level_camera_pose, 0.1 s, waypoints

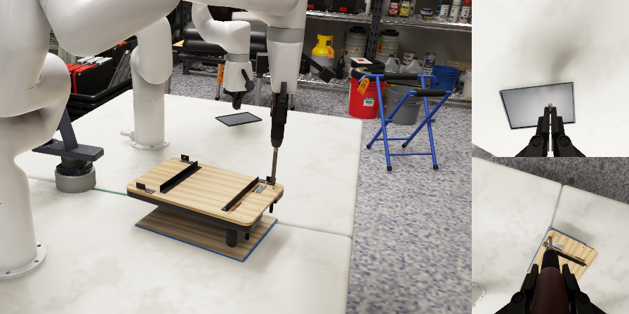R 111 332 1015, 0 100 0, 0 0 -100, 33. L 32 535 1693, 2 100 -4, -89 0 -45, 2. Camera 610, 2 40 91, 100 -5 0
R528583504500600500500500400033 L508634673502600496411500455002

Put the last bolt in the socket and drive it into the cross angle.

R528584504500600500500500400000 L507631655506598480406499466000
